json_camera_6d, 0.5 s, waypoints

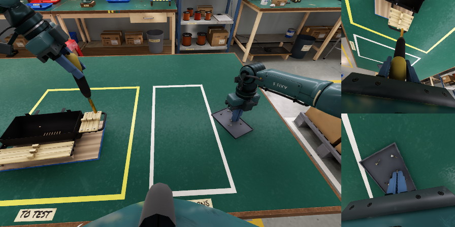R 269 19 684, 0 73 68, 96 -18 19, 2. L -269 -128 486, 42 57 71, -22 -69 69, 35. Base. Camera 514, 0 -71 -71
{"right": {"position": [0.269, 0.019, 0.684], "rotation": [-0.265, -0.658, 0.704, 0.964, -0.183, 0.192], "gripper": 0.002}, "left": {"position": [-0.269, -0.128, 0.486], "rotation": [-0.880, 0.445, 0.163, -0.223, -0.692, 0.687], "gripper": 0.035}, "base": [0.000, 0.000, 0.000]}

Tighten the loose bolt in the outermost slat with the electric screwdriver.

{"right": {"position": [0.269, 0.019, 0.684], "rotation": [-0.265, -0.657, 0.705, 0.964, -0.184, 0.191], "gripper": 0.000}, "left": {"position": [-0.261, -0.081, 0.447], "rotation": [-0.879, 0.447, 0.166, -0.221, -0.690, 0.689], "gripper": 0.000}, "base": [0.000, 0.000, 0.000]}
